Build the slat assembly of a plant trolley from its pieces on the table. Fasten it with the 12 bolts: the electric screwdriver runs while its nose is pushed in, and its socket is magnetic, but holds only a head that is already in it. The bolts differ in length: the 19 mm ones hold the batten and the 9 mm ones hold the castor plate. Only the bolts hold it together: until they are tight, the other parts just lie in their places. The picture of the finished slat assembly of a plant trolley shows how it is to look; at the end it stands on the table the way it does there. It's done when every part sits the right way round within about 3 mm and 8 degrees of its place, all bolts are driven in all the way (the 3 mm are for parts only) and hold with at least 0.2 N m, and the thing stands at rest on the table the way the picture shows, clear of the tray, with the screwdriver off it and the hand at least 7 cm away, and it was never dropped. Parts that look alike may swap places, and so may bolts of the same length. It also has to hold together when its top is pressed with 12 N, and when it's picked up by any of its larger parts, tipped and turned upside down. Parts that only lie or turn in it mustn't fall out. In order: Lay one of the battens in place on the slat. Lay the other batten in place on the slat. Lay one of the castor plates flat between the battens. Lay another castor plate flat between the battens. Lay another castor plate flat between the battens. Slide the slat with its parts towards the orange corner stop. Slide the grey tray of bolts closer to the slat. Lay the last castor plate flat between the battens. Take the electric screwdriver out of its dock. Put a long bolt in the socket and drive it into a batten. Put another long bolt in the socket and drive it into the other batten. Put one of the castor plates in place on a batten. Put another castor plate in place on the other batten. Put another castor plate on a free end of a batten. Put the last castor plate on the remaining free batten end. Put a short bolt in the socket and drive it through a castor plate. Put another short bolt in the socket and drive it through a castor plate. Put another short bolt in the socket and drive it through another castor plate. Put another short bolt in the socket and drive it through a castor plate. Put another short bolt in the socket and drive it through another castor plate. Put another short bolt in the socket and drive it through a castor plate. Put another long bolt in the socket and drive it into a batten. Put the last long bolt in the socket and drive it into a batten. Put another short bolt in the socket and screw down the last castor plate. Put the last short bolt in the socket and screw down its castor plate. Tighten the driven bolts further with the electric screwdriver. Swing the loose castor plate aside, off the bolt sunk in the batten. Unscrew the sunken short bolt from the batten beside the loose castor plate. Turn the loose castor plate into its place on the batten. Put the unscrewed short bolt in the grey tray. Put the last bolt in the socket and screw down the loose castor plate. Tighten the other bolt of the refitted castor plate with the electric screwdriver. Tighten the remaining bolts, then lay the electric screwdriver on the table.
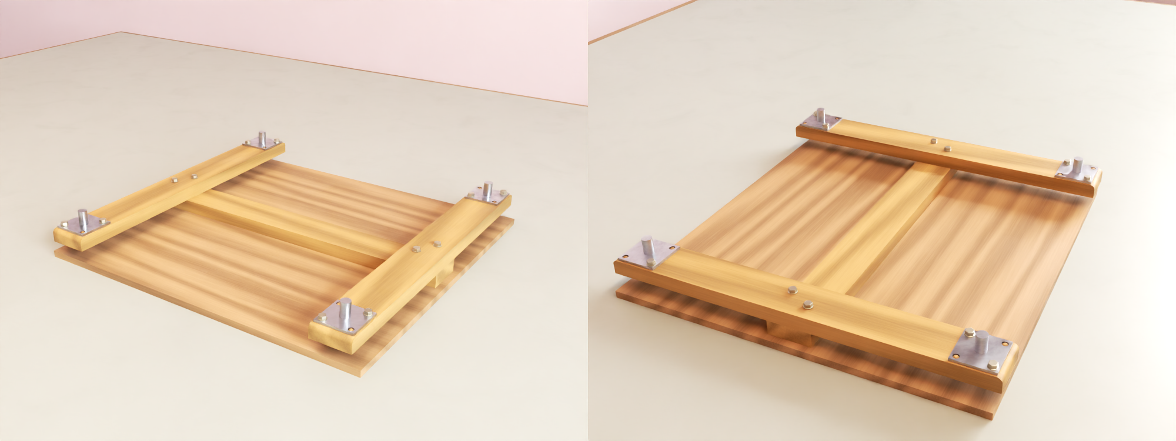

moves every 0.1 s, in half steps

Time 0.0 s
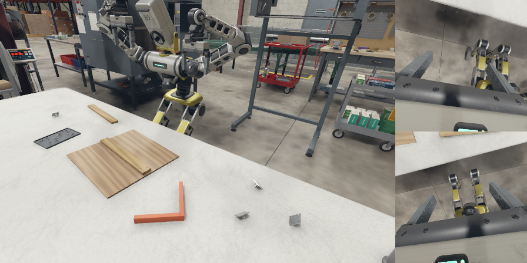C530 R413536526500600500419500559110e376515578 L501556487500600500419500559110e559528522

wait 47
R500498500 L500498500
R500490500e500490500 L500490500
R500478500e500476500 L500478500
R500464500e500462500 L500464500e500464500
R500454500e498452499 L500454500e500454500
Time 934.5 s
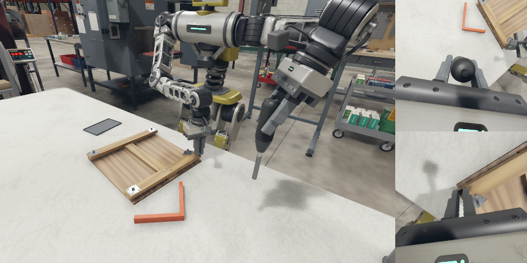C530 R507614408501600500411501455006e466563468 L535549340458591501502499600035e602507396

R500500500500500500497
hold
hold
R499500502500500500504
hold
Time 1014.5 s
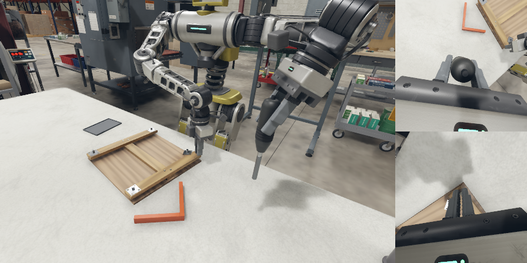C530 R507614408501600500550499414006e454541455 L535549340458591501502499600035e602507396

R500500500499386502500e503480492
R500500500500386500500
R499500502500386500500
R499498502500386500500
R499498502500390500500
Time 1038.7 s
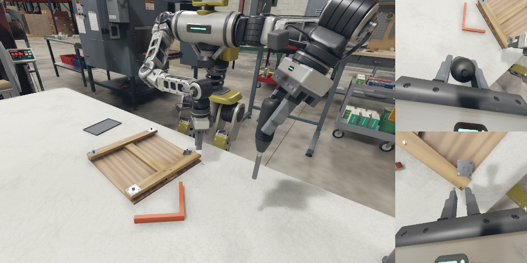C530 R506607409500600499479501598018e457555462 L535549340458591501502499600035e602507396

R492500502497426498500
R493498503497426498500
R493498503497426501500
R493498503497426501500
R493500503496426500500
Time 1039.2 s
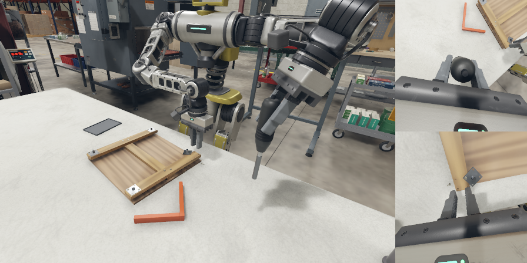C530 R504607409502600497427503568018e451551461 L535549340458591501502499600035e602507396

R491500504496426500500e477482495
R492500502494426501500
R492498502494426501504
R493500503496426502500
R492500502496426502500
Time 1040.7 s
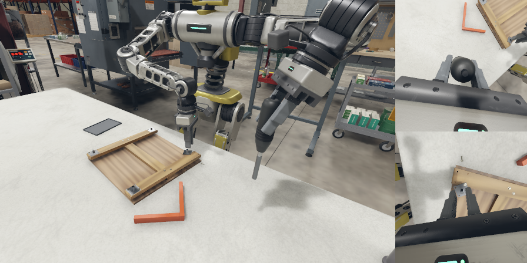C530 R498608412508599490479492403020e437540460 L535549340458591501502499600035e602507396

R493502503491426506500
R492500502491426506500
R492500502491426506500
R494500501491434506500
R496500502494448506500
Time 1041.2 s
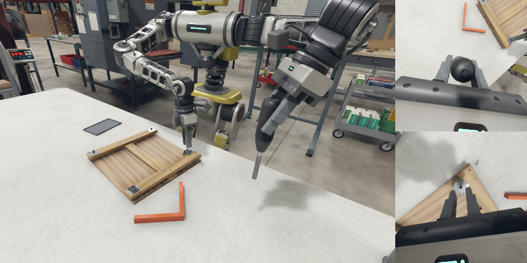C530 R496608412509599488544485412020e434536460 L535549340458591501502499600035e602507396

R499500502496466502500
R499500502499484502500
hold
hold
hold
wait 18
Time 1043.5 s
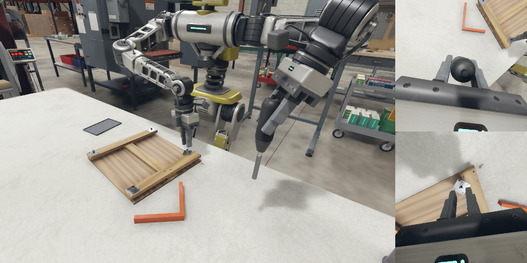C530 R495608412509599488558485420020e434535460 L535549340458591501502499600035e602507396

R500504500501500498500
R502508501503498499500
R501514498503498499500
R502518497503498499500
R502520497503498499500
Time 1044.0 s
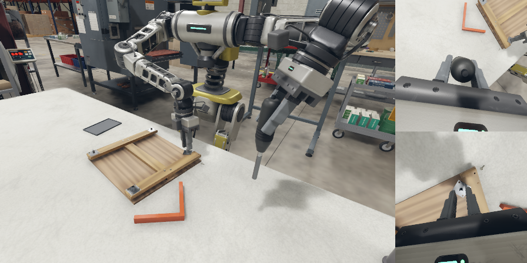C530 R496611412510599490559486420020e435536459 L535549340458591501502499600035e602507396

R501520498
R501514498
R501508498
hold
hold
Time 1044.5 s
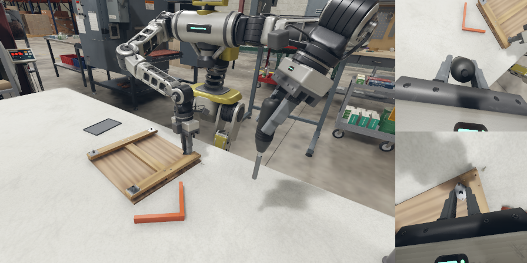C530 R496614412510599491559486420020e437538460 L535549340458591501502499600035e602507396

R500500500500500500480
hold
hold
hold
hold
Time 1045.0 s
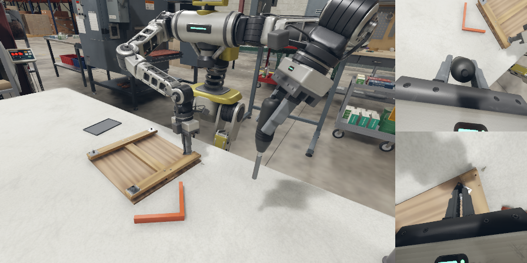C530 R496614412510599491559486420006e437538459 L535549340458591501502499600035e602507396

hold
hold
hold
hold
hold
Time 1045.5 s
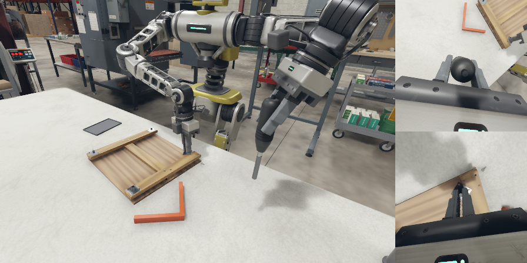C530 R496614412510599491559486420006e437538459 L535549340458591501502499600035e602507396

hold
hold
hold
hold
hold
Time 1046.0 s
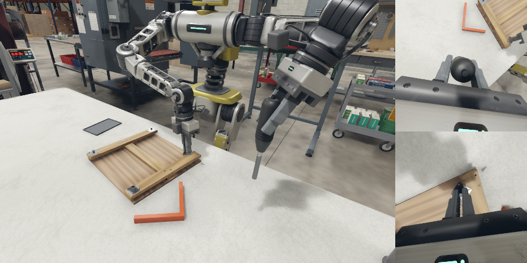C530 R496614412510599491559486420006e437538459 L535549340458591501502499600035e602507396

hold
hold
hold
hold
hold
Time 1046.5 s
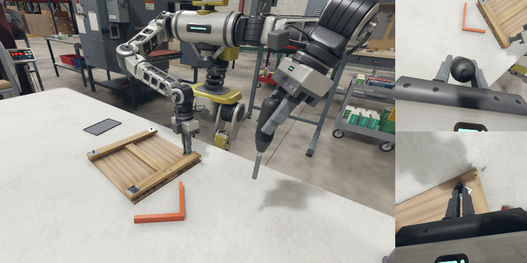C530 R496614412510599491559486420006e437538459 L535549340458591501502499600035e602507396

hold
hold
hold
hold
hold
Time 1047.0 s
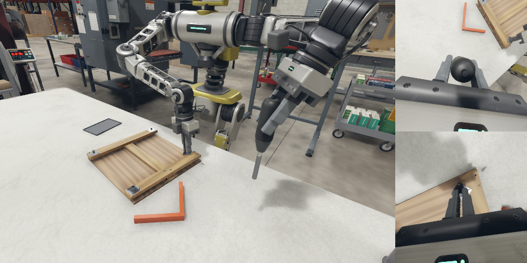C530 R496614412510599491559486420006e437538459 L535549340458591501502499600035e602507396

hold
hold
hold
hold
hold
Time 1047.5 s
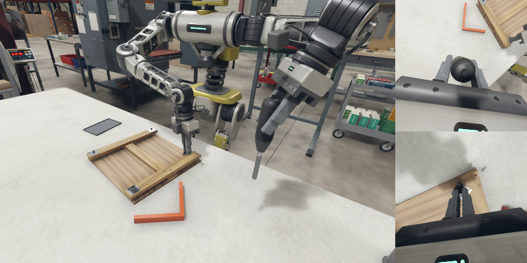C530 R496614412510599491559486420006e437538459 L535549340458591501502499600035e602507396

hold
hold
hold
hold
hold
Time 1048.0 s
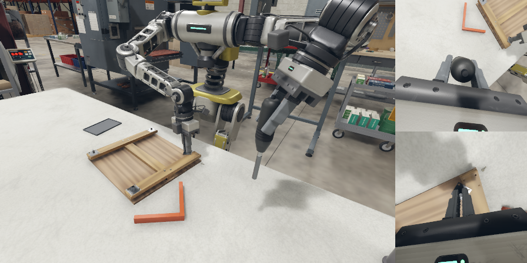C530 R496614412510599491559486420006e437538459 L535549340458591501502499600035e602507396

hold
hold
hold
hold
hold
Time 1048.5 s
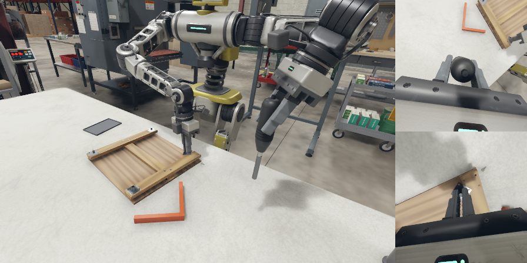C530 R496614412510599491559486420006e437538459 L535549340458591501502499600035e602507396

hold
hold
hold
hold
hold
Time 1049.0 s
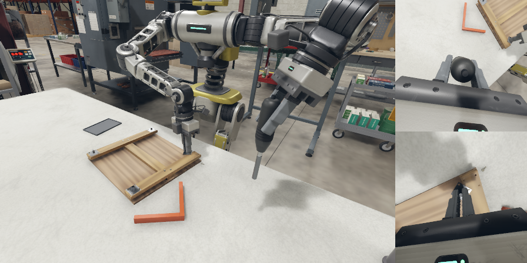C530 R496614412510599491559486420006e437538459 L535549340458591501502499600035e602507396

hold
hold
hold
hold
hold
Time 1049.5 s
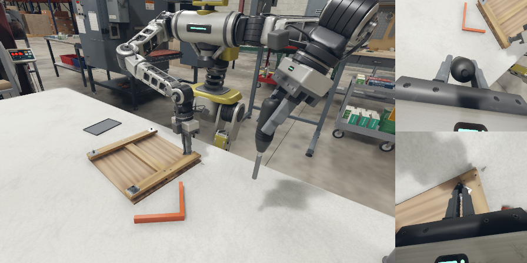C530 R496614412510599491559486420006e437538459 L535549340458591501502499600035e602507396

hold
hold
hold
hold
hold
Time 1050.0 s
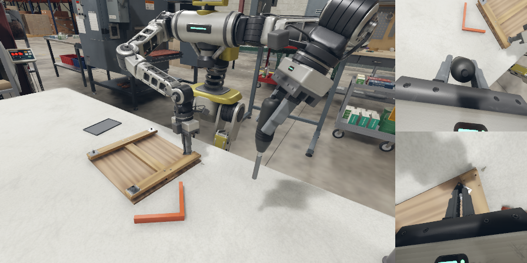C530 R496614412510599491559486420006e437538459 L535549340458591501502499600035e602507396

hold
hold
hold
R500498500503502502500
R500498500506506509500
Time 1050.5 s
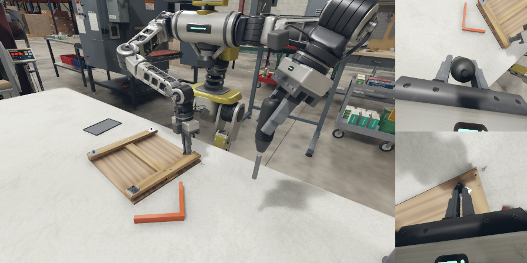C530 R496614412509599492558489420006e437538459 L535549340458591501502499600035e602507396

R500496500512506515500
R498496499517504515500
R498496499520502513500
R500498500521506511500
R500498500518510509500
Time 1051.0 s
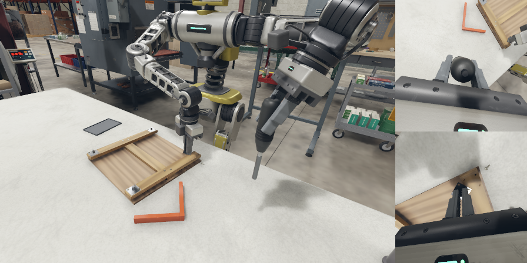C530 R496613411497600509554509417006e447537455 L535549340458591501502499600035e602507396

R502498501515512507500
R502498501510516504500
R503500502504520500500
R503500502502526501500e498498499
R505500503500530500500
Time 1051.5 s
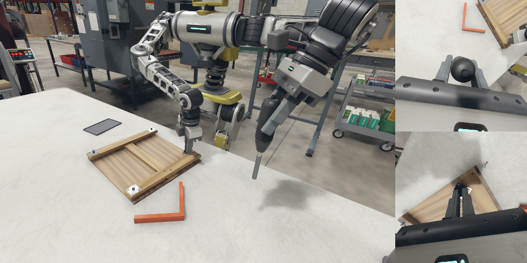C530 R497613412497599515538515409006e451537454 L535549340458591501502499600035e602507396

R505500503500532500500
R505498503500534500500
R505498503500534500500
R506498501501534498500
R506498501501534498500
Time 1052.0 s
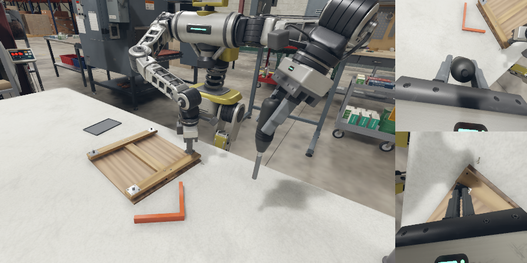C530 R498613412502599515508515401006e450538454 L535549340458591501502499600035e602508396

R506498501500534500500
R506498501500534500500
R506498499501534498500e496498502
R506498499501534498500
R506498499500534500500
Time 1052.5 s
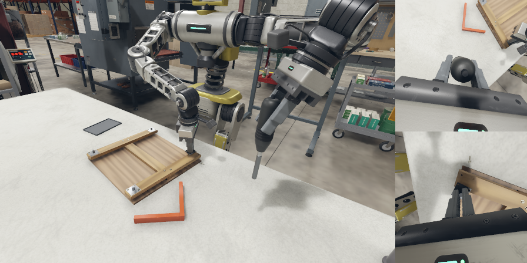C530 R499613412507599514476515404007e449539455 L535549340458591501502499600035e602507396

R504498500500534500500
R504498500500534500500
R504500500500534500500
R506500499501534498500
R504500500501526498500
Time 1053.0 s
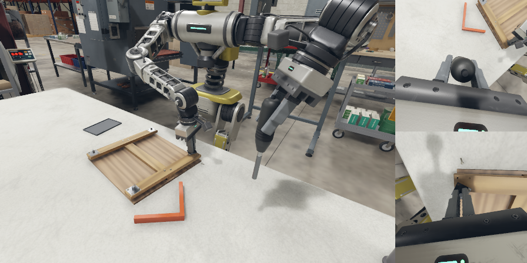C530 R500613412511599511448515416007e447541456 L535549340458591501502499600035e602507396

hold
hold
hold
hold
hold
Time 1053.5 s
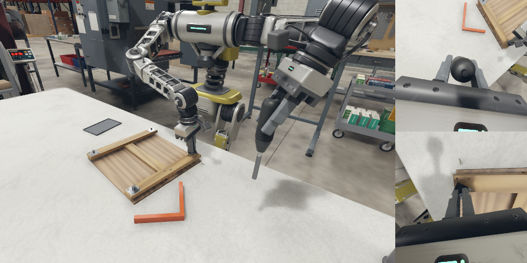C530 R500613411511599510446515417007e446541457 L535549340458591501502499600035e602507396

hold
hold
hold
hold
hold
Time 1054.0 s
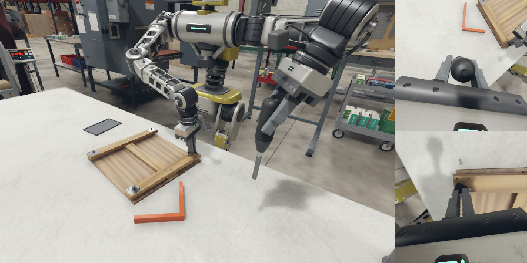C530 R500613411511599510446515417007e446541457 L535549340458591501502499600035e602507396

hold
hold
hold
hold
hold
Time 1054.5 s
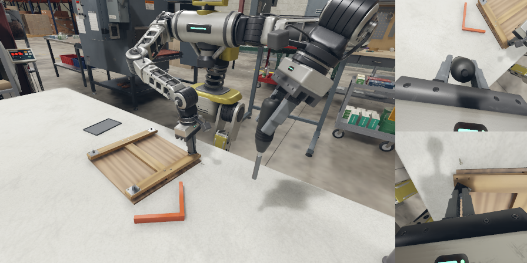C530 R500613411511599510446515417007e446541457 L535549340458591501502499600035e602507396

hold
hold
hold
hold
hold
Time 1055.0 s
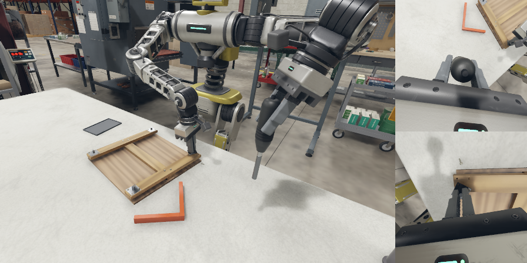C530 R500613411511599510446515417007e446541457 L535549340458591501502499600035e602507396

hold
hold
hold
hold
hold
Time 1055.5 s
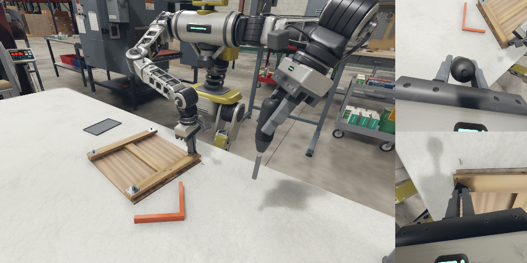C530 R500613411511599510446515417007e446541457 L535549340458591501502499600035e602507396

hold
hold
hold
hold
hold
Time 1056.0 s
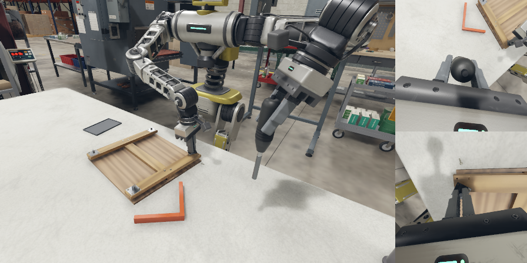C530 R500613411511599510446515417007e446541457 L535549340458591501502499600035e602507396

hold
hold
hold
hold
hold
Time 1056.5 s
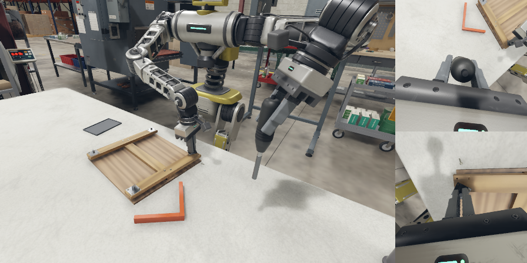C530 R500613411511599510446515417007e446541457 L535549340458591501502499600035e602507396

hold
hold
hold
hold
hold
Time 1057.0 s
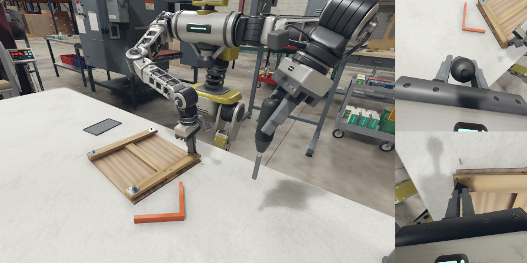C530 R500613411511599510446515417007e446541457 L535549340458591501502499600035e602507396

hold
hold
hold
hold
hold
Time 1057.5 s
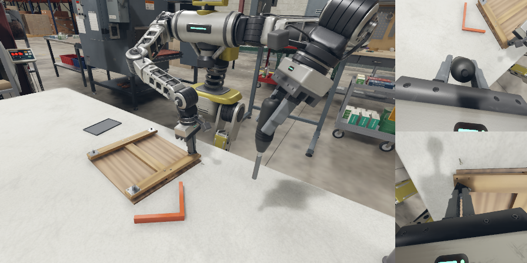C530 R500613412511599510446515417007e446541457 L535549340458591501502499600035e602507396

hold
hold
hold
hold
hold
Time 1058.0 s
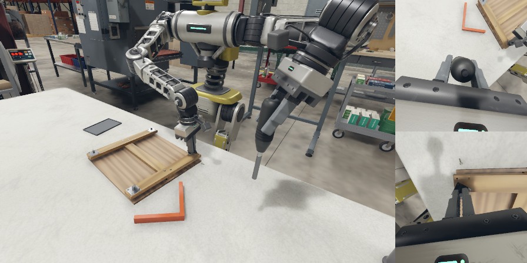C530 R500613412511599510446515417007e446541457 L535549340458591501502499600035e602507396

hold
hold
hold
hold
R502500501502506501500
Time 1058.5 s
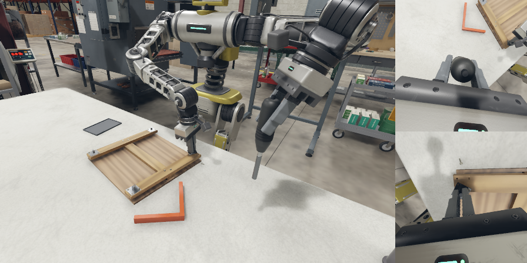C530 R500613412511599510445515418007e446541457 L535549340458591501502499600035e602507396

R503500499504516500500
R506500499506524499500
R506500499503530499500
R506500499503536499500e496498500
R505500496503538499500
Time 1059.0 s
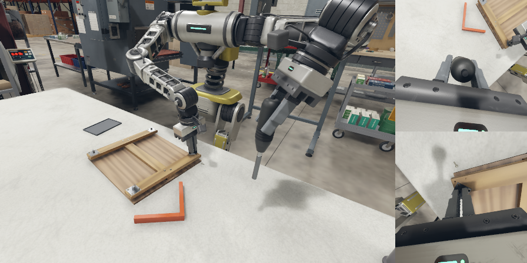C530 R501613411513599510426516435007e447541457 L535549340458591501502499600035e602507396

R505500496503538499500
R505500496503538499500
R505500496503536499500
R505500496503536499500
R503500495503538499500
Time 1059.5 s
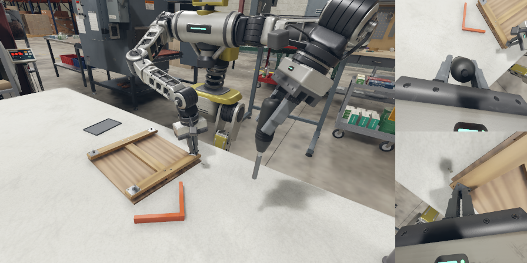C530 R502613410514599507408516464007e446542457 L535549340458591501502499600035e602507396

R503500495503538499500
R503500495503538499500
R503500495501536498500
R502500497501532498500
R502500497503526499500
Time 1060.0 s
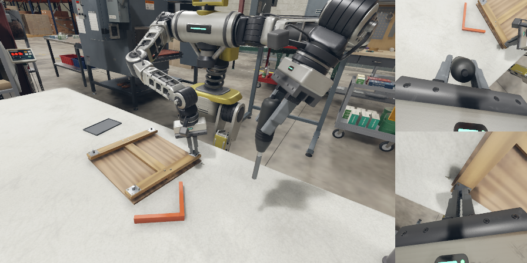C530 R502613408516599504401516496007e446544458 L535549340458591501502499600035e602507396

R501500498502518501500
hold
hold
hold
hold
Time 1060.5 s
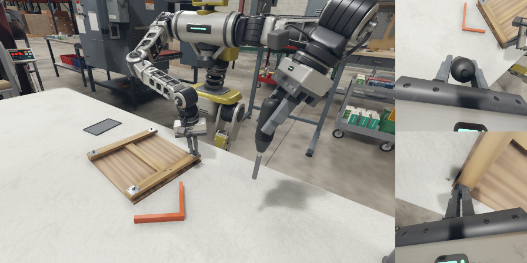C530 R502613408515599504401515501007e446544458 L535549340458591501502499600035e602507396

hold
hold
hold
hold
hold
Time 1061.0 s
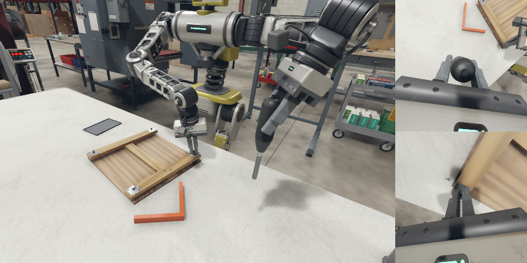C530 R502613408515599504401515501007e446544458 L535549340458591501502499600035e602507396

hold
hold
hold
hold
hold
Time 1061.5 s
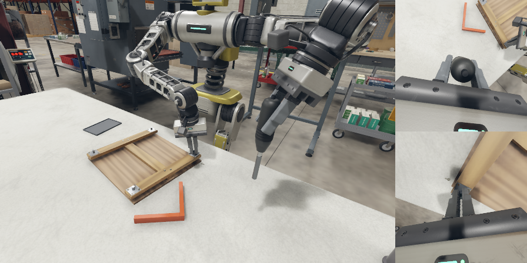C530 R502613408515599504401515501007e446544458 L535549340458591501502499600035e602507396

hold
hold
hold
hold
hold
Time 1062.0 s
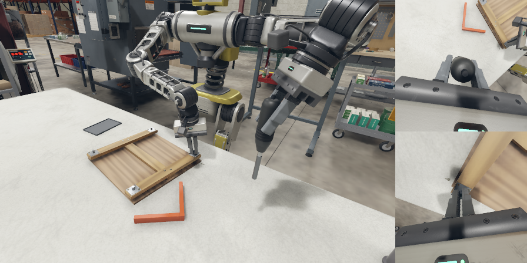C530 R502613408515599504401515501007e446544458 L535549340458591501502499600035e602507396

hold
hold
hold
hold
hold
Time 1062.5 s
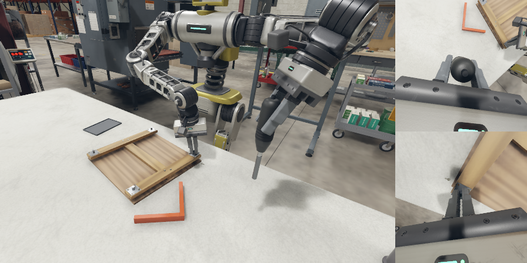C530 R502613408515599504401515501007e446544458 L535549340458591501502499600035e602507396

hold
hold
hold
hold
hold
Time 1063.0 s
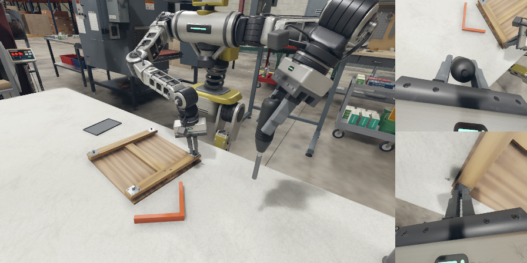C530 R502613408515599504401515501007e446544458 L535549340458591501502499600035e602507396

hold
hold
hold
hold
hold
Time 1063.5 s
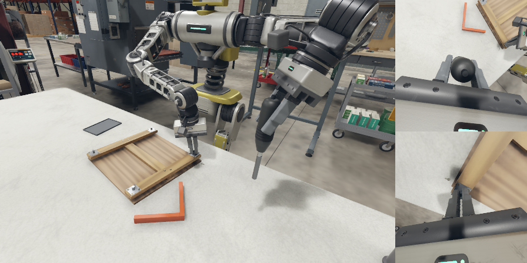C530 R502613408515599504401515501007e446544458 L535549340458591501502499600035e602507396

hold
hold
hold
hold
hold
